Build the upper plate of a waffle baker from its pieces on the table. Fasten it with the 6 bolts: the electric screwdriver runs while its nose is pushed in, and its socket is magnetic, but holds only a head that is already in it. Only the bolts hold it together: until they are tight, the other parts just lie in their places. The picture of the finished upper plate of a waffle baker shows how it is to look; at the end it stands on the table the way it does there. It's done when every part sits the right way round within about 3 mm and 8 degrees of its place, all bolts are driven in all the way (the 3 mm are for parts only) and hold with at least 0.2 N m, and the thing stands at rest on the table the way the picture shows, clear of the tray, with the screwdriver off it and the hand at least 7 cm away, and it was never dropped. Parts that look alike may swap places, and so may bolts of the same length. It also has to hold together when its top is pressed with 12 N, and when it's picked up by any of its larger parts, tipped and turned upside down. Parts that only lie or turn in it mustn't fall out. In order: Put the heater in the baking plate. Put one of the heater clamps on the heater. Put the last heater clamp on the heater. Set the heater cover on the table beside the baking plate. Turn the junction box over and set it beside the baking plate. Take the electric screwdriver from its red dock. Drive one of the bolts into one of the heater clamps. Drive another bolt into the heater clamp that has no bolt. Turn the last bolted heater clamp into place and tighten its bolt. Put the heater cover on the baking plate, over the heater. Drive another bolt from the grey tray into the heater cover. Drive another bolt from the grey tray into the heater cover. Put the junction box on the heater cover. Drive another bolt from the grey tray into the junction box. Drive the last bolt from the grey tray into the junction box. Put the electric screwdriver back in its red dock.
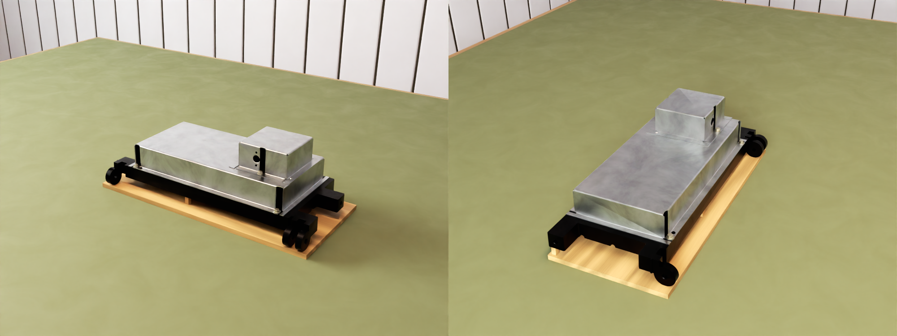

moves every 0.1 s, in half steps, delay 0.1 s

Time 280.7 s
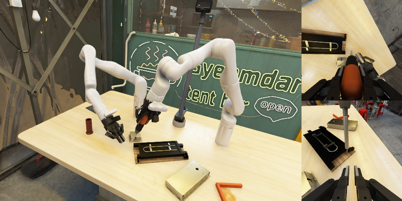C525 R474658453564562455443499418012e401559545 L504615436471593521408479466035e589523462

R449500579504492516500 L588504547486502482500
R446504591504492520500 L592506551485504481500
R445506597506490524500 L595504552487504480500
R445508601506490524500e548438552 L595504547487502480500
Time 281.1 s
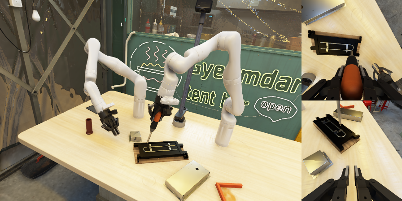C525 R463658470558571460448494415012e406549557 L522616446483598512406487469035e599515474

R442510600508490523500 L591506549487502480500
R444510600508488523500 L580512544488502481500
R446508599508486523500 L566518535490502485500
R445506597508488523500 L549520524494502489500
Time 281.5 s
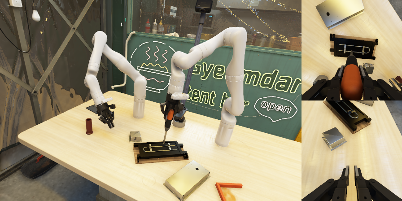C525 R451660491548581467456489411012e415537569 L540618455496600503404497471035e609509483

R445506597509488522500 L531520515497502495500
R446508599509488522500 L514516506498500496500
R446510599508488520500 L506512503
R446508599508486520500 L500508500
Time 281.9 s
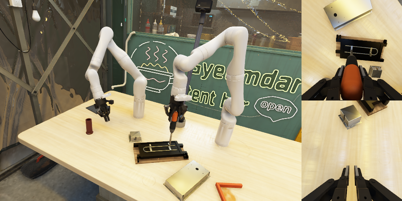C525 R441661509538589474464488407012e425530578 L546622458500600500404500472035e612508485

R446506596509486522500
R446506596511486521500 L499498498
R445508597511486521500
R441508599511488521500
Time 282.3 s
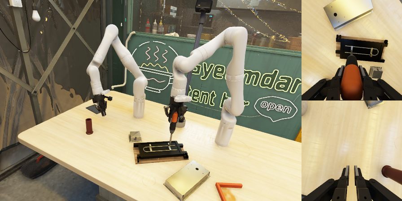C525 R428663532525595483477489403012e433525585 L546624458500600500404500472035e611509485

R445506597511488521497
R445506597513486520500
R445508597512486519500
R444510591512486519500
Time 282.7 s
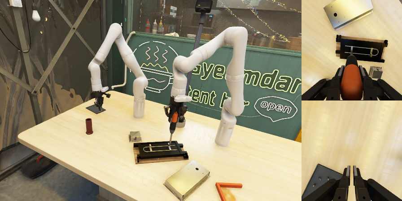C525 R418664551513599491486493401007e440522591 L546624458500600500404500471035e611509485

R446512582511488517500
R458516567509490513500
R471522549507494510500
R483522527505496506500
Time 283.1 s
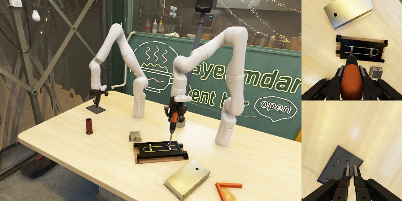C525 R407667568503600499495499400008e442523595 L546624458500600500404500471035e611509485

R490518512
R496512502
R499506498501500502500
hold
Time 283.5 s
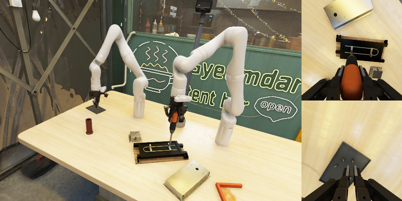C525 R405671572500600501497501400008e439524595 L546623458500600500404500471035e611509485

hold
hold
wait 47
R503504501 L498500501
R503508501 L498502501
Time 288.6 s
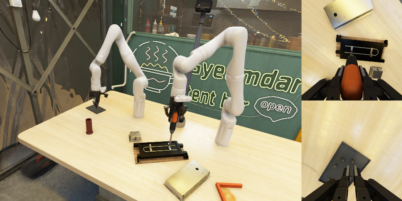C525 R405671572499600501497501400008e439524594 L546624458500600500404500471035e611509485

R502514499 L498502501
R501516497 L500502500
R502520499 L500502500
R502518499 L500502500
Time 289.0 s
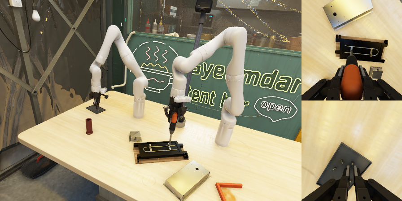C525 R406674572500600501497501400008e437525594 L546624458500600500404500471035e610509485

R500512500
R500508500
R499506498 L500498500
R500506500
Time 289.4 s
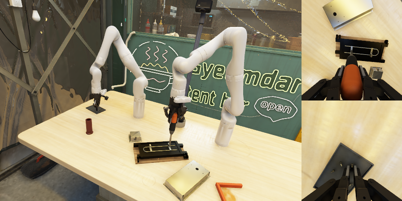C525 R405677572500600501497501400008e434527593 L546625458500600500404500471035e610509485

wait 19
L500500500
L502502499
L502504499
L499504498
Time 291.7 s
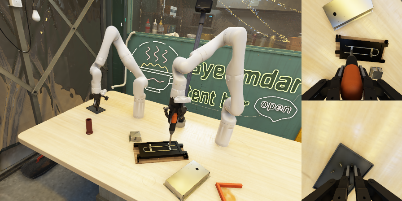C525 R405677572499600501497501400008e434527593 L546625458500600500404500472035e610509485

L500504500
L500504500
L501504502
L501504502
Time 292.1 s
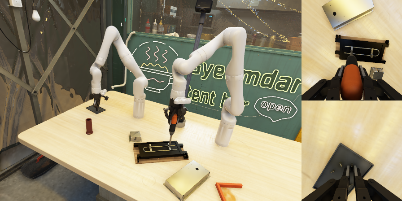C525 R405677572499600501497501400008e434527593 L546627458500600500404500471035e609509484

L501504502
hold
L500508500
hold
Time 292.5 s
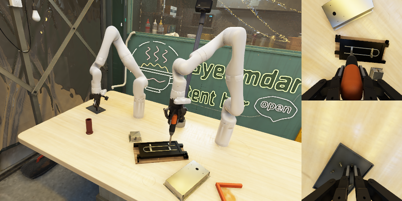C525 R405677572499600501497501400008e434527593 L546627458500600500404500471035e609509485

hold
L503506501
R500500500 L500500500
hold
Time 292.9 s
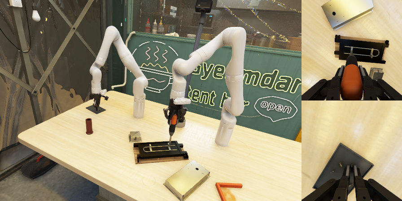C525 R405677572499600501497501400008e434527593 L545627458500600500404500471035e609509485

L500502500
hold
hold
hold
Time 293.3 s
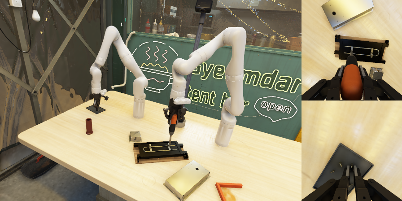C525 R405677572500600501497501400008e434527593 L545627458500600500404500471035e609509485

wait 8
R500500500500500500495
L503502501
hold
R500500500500500500494
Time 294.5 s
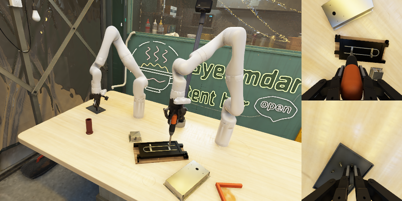C525 R405677572500600501497501400003e434527593 L545627458500600500404500471035e609509485

hold
hold
R500498500
R500496500
R500488500 L501502497
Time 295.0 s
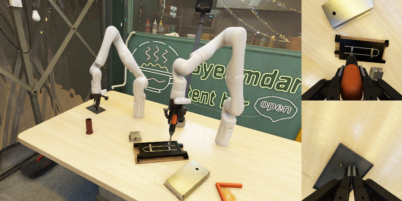C525 R406677572500600501497501400002e434527593 L546627458500600500404499471035e610509485

R500480500 L501504497
R500472500 L503504496
R501472502 L504504498
R500474500 L504502500
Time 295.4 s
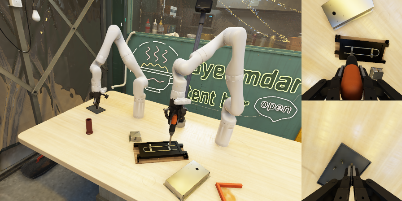C525 R406672572499600501497501400002e437525594 L546627458500600500404500472035e609509484

R502478499 L504502503
R499484498 L500502504
L498502505
L497502504
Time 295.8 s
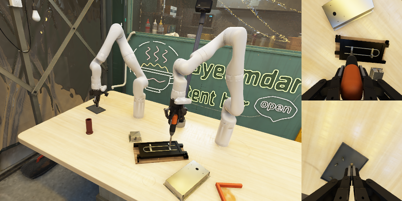C525 R406668571499600501497501400002e442522594 L546627458500600499404499471035e610509485

hold
L498502501
R502500499 L497502499
hold
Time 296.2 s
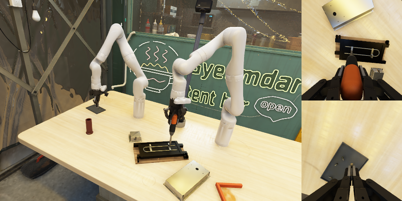C525 R406668571499600501497501400002e442522594 L546627458500600499404500471035e610509485

L499502498
hold
L501502497
L502502499
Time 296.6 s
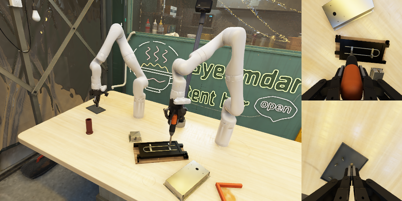C525 R406668571500600501497501400002e442522594 L546627458500600500404500471035e609509485

L503502501
hold
L500502504
hold
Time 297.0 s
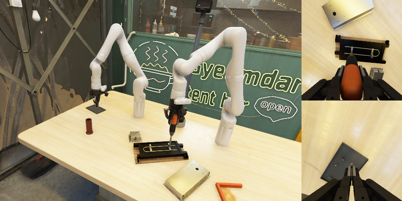C525 R406668571500600501497501400002e442522594 L546627458500600500404500471035e610509485

L499502503
L498502501
hold
L500502500
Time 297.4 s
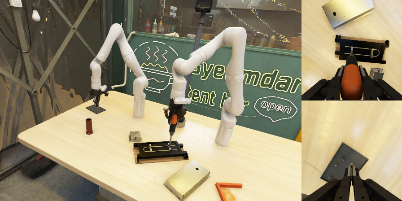C525 R406668571500600501497501400002e442522594 L546627458500600499404500471035e610509485

hold
hold
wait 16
L501506502
L503510501
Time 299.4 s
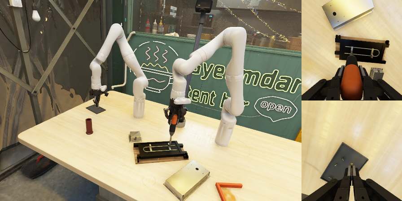C525 R406668571500600501497501400002e442522594 L546627458500600499404500471035e610509485

L503510501
L503510501
hold
L504512503
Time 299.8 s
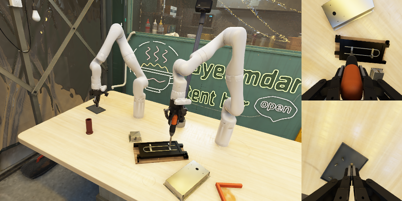C525 R406668571500600501497501400002e442522594 L546628458499600499404499471035e610509485

L504512503
L504514503
hold
L504514503
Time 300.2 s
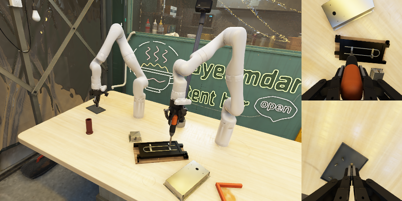C525 R406668571500600501497501400002e442522594 L546628458499600499404499471035e610509485

L505516502
hold
hold
L504514503
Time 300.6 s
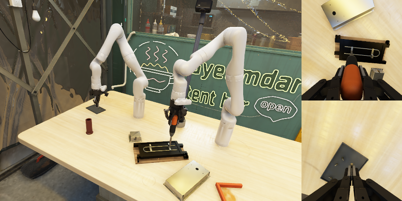C525 R406668571500600501497501400002e442522594 L546628458499600499404499471035e610509485

hold
L504514503
L504516503
hold
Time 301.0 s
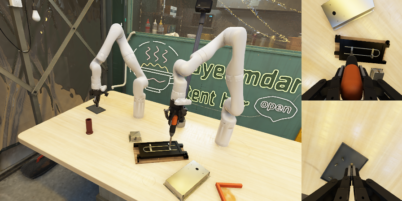C525 R406668571500600501497501400002e442522594 L546628458499600499404499471035e610509485

hold
hold
hold
L505516502
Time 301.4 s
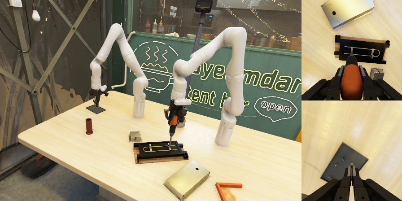C525 R406668571500600501497501400002e442522594 L546628458499600499404499471035e610509485

hold
hold
L504516503
L504518503
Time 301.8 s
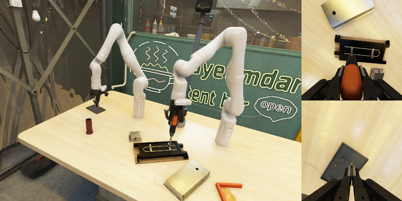C525 R406668571500600501497501400002e442522594 L546629458499600499404499471035e610509485

hold
hold
hold
hold
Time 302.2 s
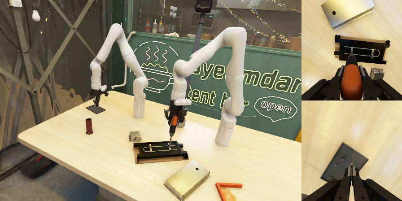C525 R406668571500600501497501400002e442522594 L546629458499600499404499471035e610509485

hold
hold
L505518502
hold
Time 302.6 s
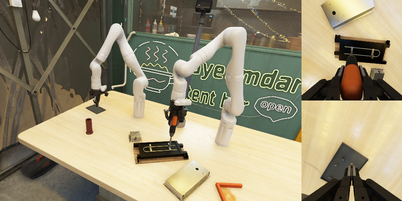C525 R406668571500600501497501400002e442522594 L546629458499600499404499471035e610509485

hold
hold
hold
L504518503
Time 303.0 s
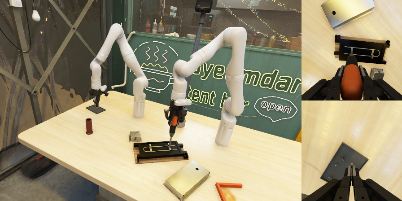C525 R406668571500600501497501400002e442522594 L546629458499600499404499471035e610509485

hold
hold
hold
hold
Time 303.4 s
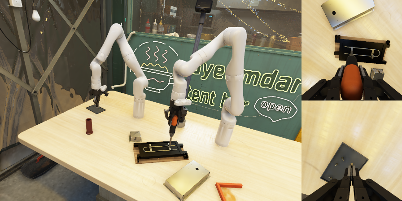C525 R406668571500600501497501400002e442522594 L546629458499600499404499471035e610509485

hold
L504516503
hold
hold
hold
L504518503
hold
hold
hold
L504516503
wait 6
Le500502470
hold
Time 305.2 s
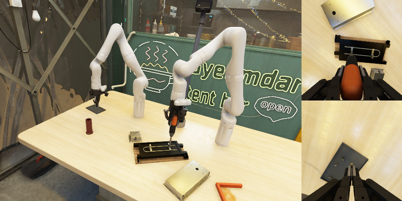C525 R406668571500600501497501400002e442522594 L546629458499600499404499471035e609509485

hold
hold
hold
hold
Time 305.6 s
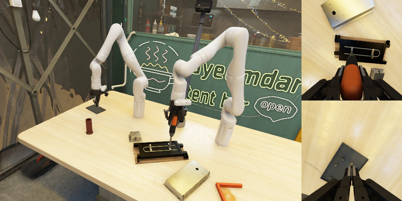C525 R406668571500600501497501400002e442522594 L546629458499600499404499471035e611509481

hold
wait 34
R503500496 L504514503
R509500486498502496500 L503510501
R519498467496504493500 L503500501
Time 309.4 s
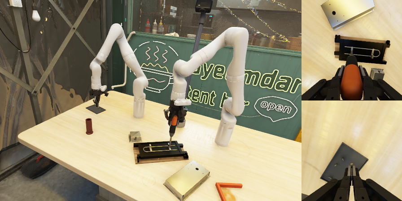C525 R406668571500600501497501400002e442522594 L546629458499600499404499471035e611509481

R530498446493508490500 L503488501
R542496429491510487500 L501476502502502499500
R549496418490512485500 L497466499502504499500
R554494409489512483500 L485458492504508500500
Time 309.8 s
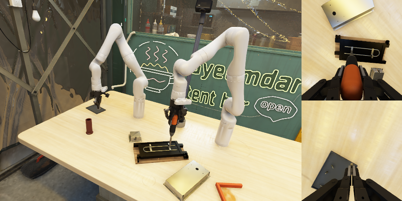C525 R412667561506600496492497400002e440523592 L546627458499600499404499472035e612509482

R558494404490512481500 L469468485505514504500
R555494403489512479500 L462478479505520509500
R555496403489512479500 L458482477506524511500
R555496406490514481500 L457482473506524511500
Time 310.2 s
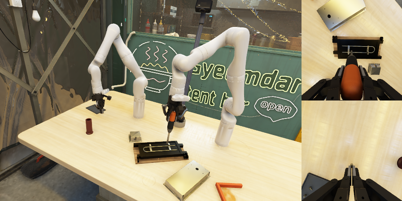C525 R424666541518598489482492402002e435524587 L541621456497600503402498482035e611509480

R556496405490514481500 L455484474506526511500
R556494405490512481500 L453486475505526513500
R556494405489512479500 L454484477505524513500
R554496404490512481500 L454484477504524512500
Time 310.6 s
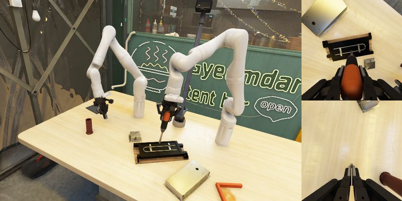C525 R436665521530593480471489405002e428528581 L532618450490599508400490500035e607511474

R555496403492512480500 L456484476502524512500
R555494403492512480500 L456486476503526514500
R557492402491512478500 L455486474503524514500
R557492402491512478500 L455486474502524512500
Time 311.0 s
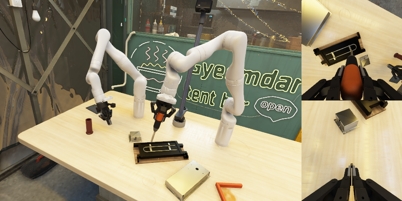C525 R448664501541587472462489408002e419534573 L522615445483598513403481518035e603514468

R557494402493512479500 L456486476502524512500
R555494403493512479500 L456486476501524515500
R556494405493510479500e461550444 L456486476501524515500
R556494405492510477500 L456488476501524515500
